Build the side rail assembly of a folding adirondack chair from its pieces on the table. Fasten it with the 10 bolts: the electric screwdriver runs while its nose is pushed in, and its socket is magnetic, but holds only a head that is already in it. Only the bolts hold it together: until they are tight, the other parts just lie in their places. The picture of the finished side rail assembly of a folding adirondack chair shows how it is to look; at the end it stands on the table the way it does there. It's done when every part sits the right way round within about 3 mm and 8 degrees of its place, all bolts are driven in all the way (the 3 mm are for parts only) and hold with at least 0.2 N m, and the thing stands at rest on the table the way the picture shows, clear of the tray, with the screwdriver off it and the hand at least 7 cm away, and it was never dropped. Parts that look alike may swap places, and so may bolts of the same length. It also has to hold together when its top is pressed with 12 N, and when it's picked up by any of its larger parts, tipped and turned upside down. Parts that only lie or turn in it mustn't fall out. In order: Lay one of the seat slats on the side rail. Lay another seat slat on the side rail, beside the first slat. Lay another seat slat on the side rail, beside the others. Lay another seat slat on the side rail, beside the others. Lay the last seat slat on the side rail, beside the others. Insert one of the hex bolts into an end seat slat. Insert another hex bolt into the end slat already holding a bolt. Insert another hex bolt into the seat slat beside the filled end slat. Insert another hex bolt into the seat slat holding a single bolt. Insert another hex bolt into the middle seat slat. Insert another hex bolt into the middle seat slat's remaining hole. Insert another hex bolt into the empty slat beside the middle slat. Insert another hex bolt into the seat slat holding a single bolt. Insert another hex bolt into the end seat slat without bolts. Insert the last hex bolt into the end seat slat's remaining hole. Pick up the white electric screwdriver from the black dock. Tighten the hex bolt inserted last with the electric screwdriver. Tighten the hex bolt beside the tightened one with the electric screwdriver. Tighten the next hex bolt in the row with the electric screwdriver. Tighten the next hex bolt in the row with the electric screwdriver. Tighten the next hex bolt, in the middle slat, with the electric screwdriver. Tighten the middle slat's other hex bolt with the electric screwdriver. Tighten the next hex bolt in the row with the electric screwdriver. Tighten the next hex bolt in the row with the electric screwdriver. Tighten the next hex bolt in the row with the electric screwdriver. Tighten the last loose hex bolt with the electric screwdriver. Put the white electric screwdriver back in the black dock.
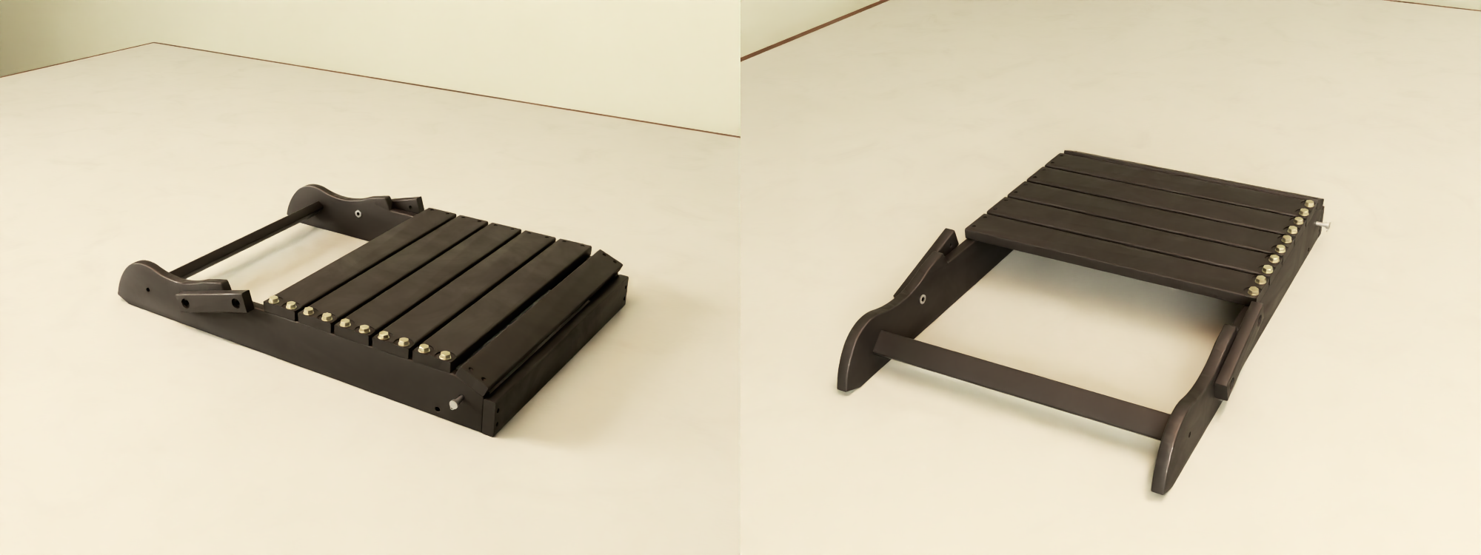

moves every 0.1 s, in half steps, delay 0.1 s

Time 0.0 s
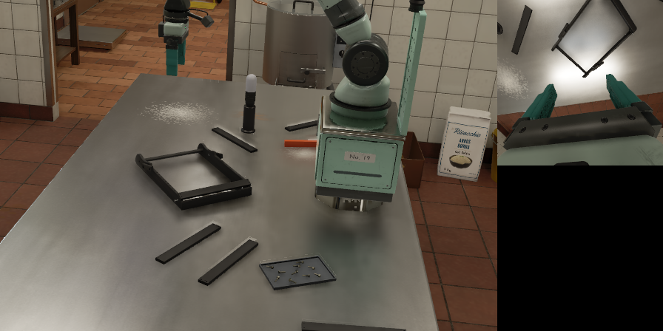C525 R461649708500600500490500401094e532553695

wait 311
R499496498
R502490495500498500500
R500478484500494500500
R500466463500490500500
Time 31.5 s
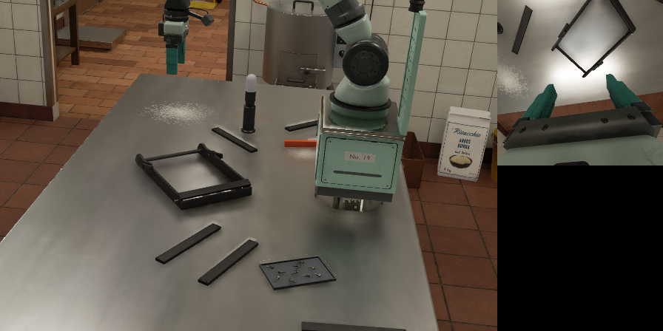C525 R461648707500600500491500400094e533553695

R499460441500484500460
R499462420500476500460
R503472408500470500460
R510484400500468500460
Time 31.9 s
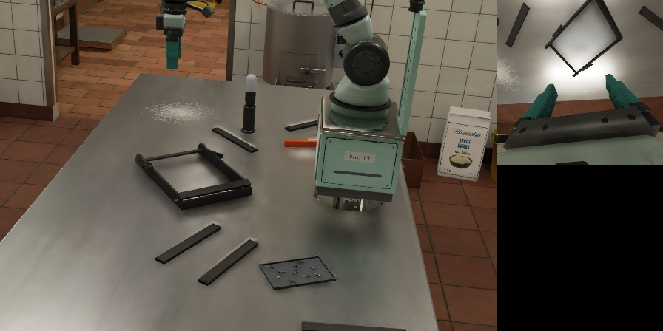C525 R461640694500600500504500400085e536550691

R515498397500468500465
R518506398500468500500
R523514395500466500500
R527522402500468500500
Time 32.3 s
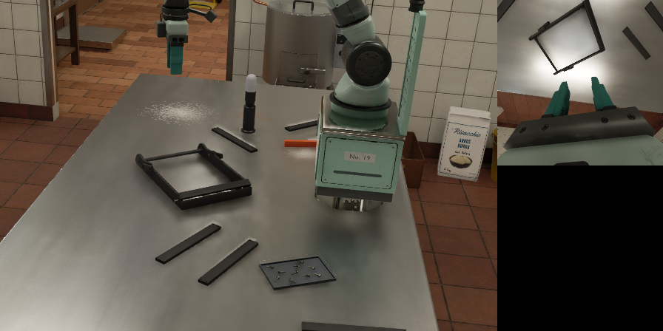C525 R464640672500600501528501404042e538549684

R531530404499468498500
R534540410499470498500
R536548413500470500500
R538554417498472501500
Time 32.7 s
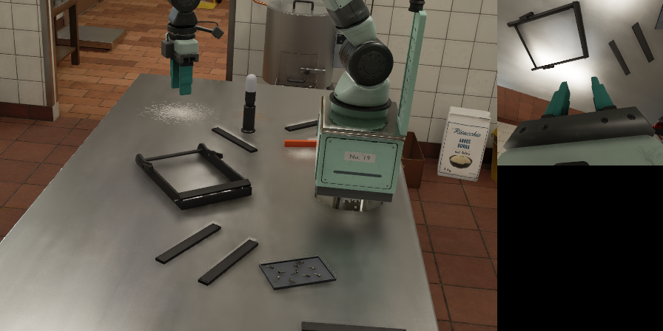C525 R471648650500600501551500414042e537550677

R541560419498472501500
R539566427500474500500
R539574432500474500500
R539580443500478500500
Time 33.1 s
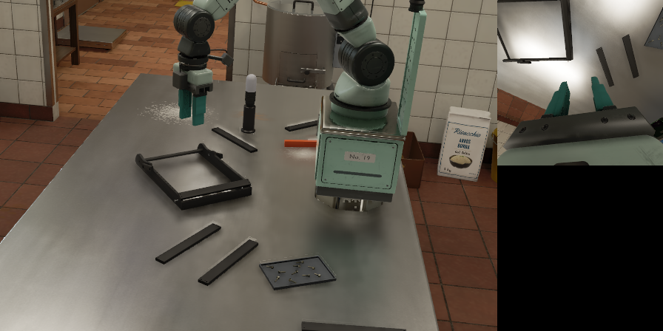C525 R478660636500600501565500424042e534553671

R539588448500480500500
R535594453500482500500
R530594460500484500500
R528596468498486501500
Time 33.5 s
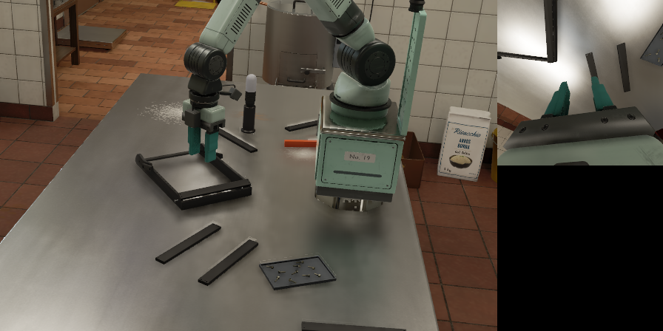C525 R486679625500600501575500434042e528559663

R525602472498488501500
R519606478500492500500
R512602481500494500500
R508588491498496501500
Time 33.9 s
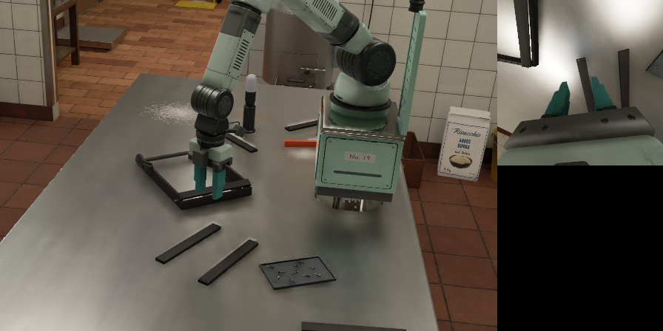C525 R490702619500600501580500441042e519574650

R504574495498496501500
R501548497
R499526498
R498510501
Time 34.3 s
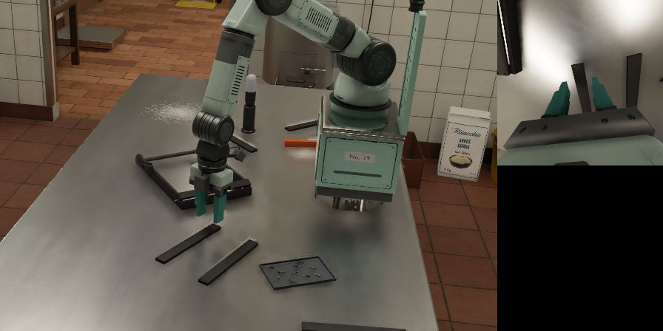C525 R491714619500600500581500442042e516582646

hold
hold
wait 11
R501504502
R501508502
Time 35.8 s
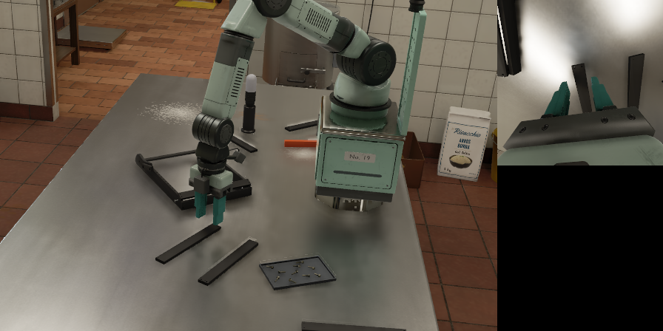C525 R491714619500600500581500442042e516583646

R501518502
R501528502
R504532502
R502526499
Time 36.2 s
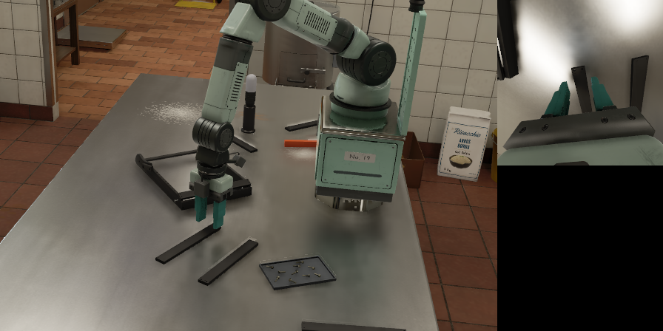C525 R491718619500600500581500442042e515585645

R499520498
R498514501
hold
R500502500
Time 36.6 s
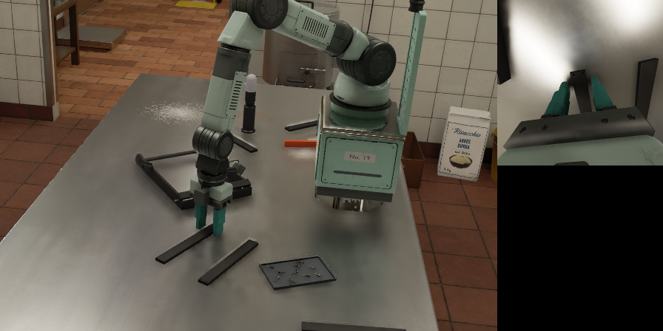C525 R491722619500600500581500442042e513589644

R500500500500500500492
hold
R500500500
R500500500500500500492
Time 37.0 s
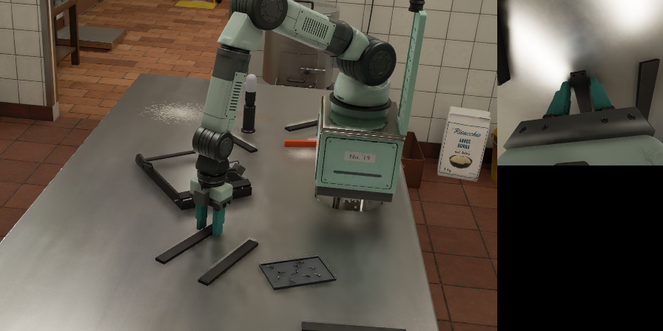C525 R491723619500600500581500442034e513589644

hold
R500500500500500500492
hold
R500500500500500500492
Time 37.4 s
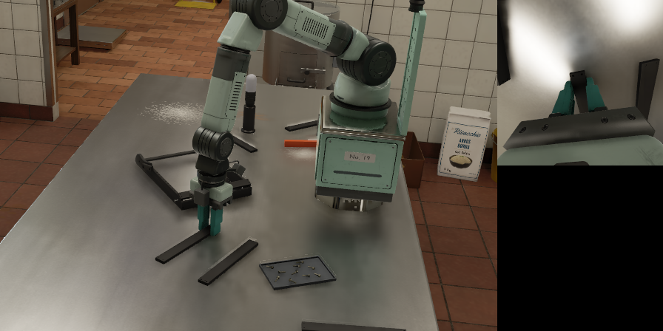C525 R491723619500600500581500442025e513589644

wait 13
R500494500500504500500
R499486503500508500500
R496472509500518500500
R492458514500532500500
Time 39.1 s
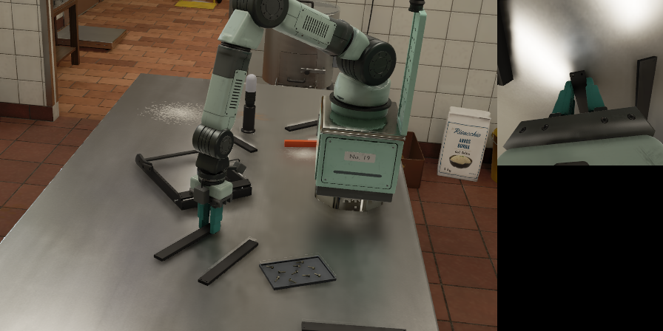C525 R491721620500600500579500439025e514588644

R488450516500546500500
R486450520500558500500
R483456523500566500500
R483464523500570500500
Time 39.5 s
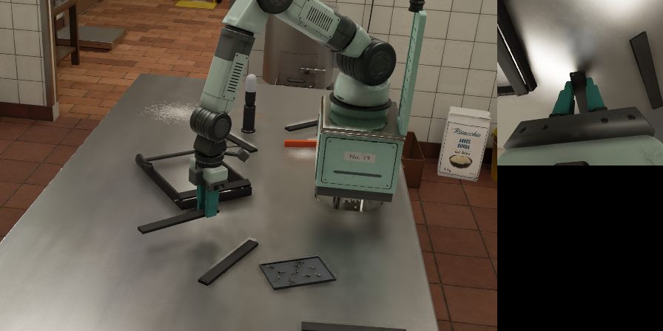C525 R488710624500600500547500412025e518578647

R483474523500568500500
R483478526500568500500
R480482525500568500500
R480484525500568500500
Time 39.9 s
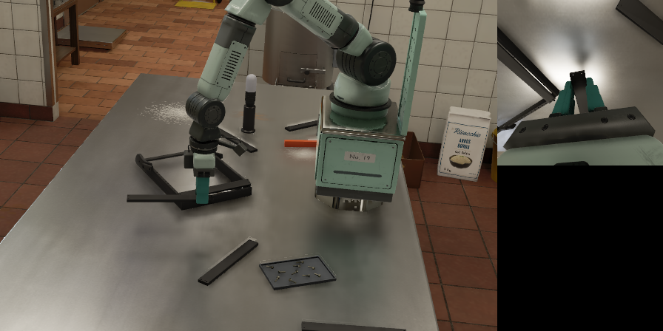C525 R485705629500600500499500400025e520575648

R480486525500568500500
R481486527500570500500
R483488526500566500500
R485488527500568500500
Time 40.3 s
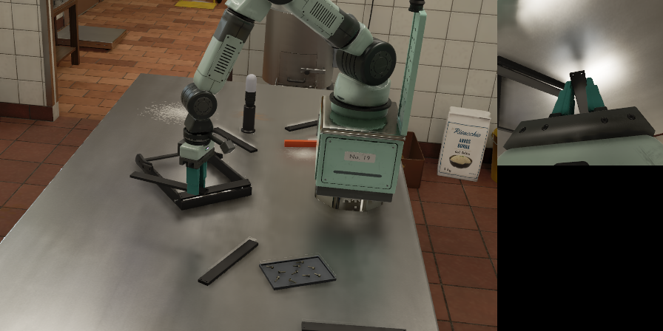C525 R481702635500600500451500413025e521574648

R485492527500568500500
R483494526500568500500
R483496526501568502500
R485494529501570502500
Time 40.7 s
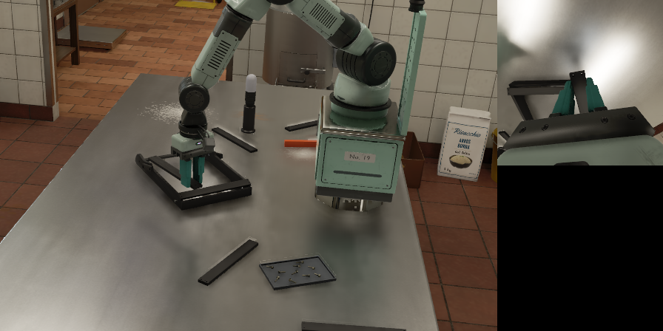C525 R478701640500600500419500441025e522574648

R486496528500568500500
R485496529500568500500
R486498528500566500500
R490500527500568500500
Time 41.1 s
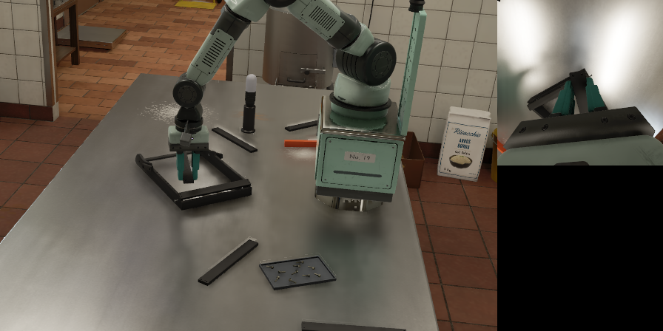C525 R475700646500600500400500494025e522575646

R491504528500568500500
R492506530500568500500
R492510530502568499500
R492512530503568501500
